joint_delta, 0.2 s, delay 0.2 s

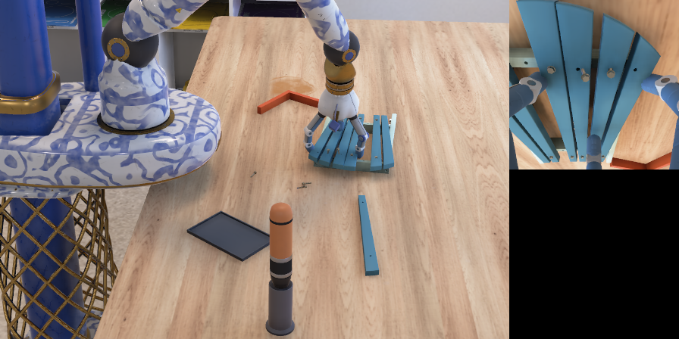R joints 15 44 32 113 -19 26 -118, 481 135 44, 1 23 -97, -80 58 13, 101, tips 0 -60 146, 51 33 146, -48 27 146. Torso joints 520. Base. Camera 420 -1568 903, -6 87 -48, 100 7 0

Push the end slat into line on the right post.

R500499500501499501499485t500526498i484471497m500500500
